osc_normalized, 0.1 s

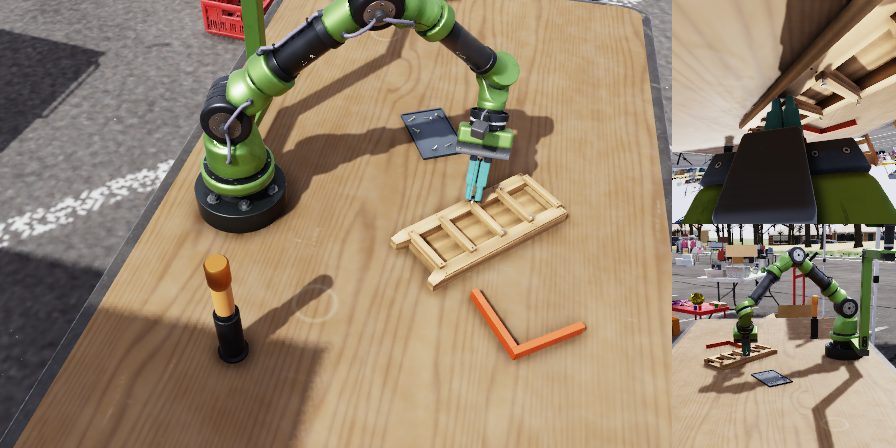R 424 88 46, 1 -47 -88, 100 3 0, 6. Camera 374 -795 888, -16 65 -74, 97 24 1

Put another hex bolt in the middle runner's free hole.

[-0.003, 0.005, -0.006, 0.000, 0.000, 0.000, 0.89]
